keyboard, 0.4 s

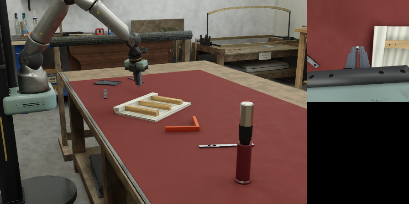R -82 407 1782, 9 98 18, 87 1 -49, 6. Base. Camera 496, 0 28 96, 100 2 0

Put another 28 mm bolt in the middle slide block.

> d46 r1 s79 i9 e2 l6 x6
